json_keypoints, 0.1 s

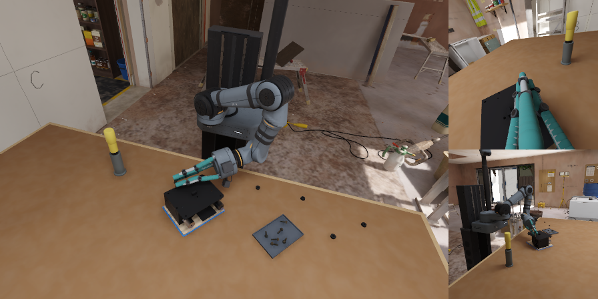R 497 -26 117, 60 -78 -18, -65 -60 46, 14. Base. Camera 999 224 704, -76 -16 -63, -26 96 8
{"arm": {"points": [425.0, 67.3, 138.6, 507.9, -16.0, 108.9, 485.4, -36.9, 124.8]}, "base": [0.0, 0.0, 0.000]}

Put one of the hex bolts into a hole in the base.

{"arm": {"points": [425.0, 67.3, 134.8, 506.2, -17.6, 106.1, 487.1, -35.4, 119.6]}, "base": [0.0, -0.1, 0.000]}
